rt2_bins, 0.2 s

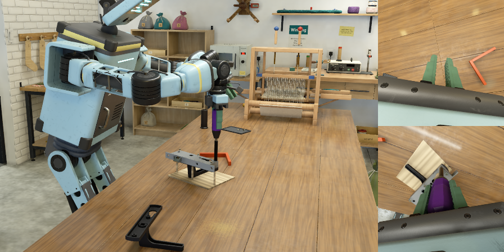R 548 -113 244, 1 1 -100, 50 -87 0, 33. L 538 351 275, 57 0 -82, -41 -87 -29, 17. Base. Camera 831 -1681 637, -24 94 -24, 97 24 1

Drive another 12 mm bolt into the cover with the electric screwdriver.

0 128 128 128 128 128 128 255 128 128 128 128 128 128 215 128 128 128
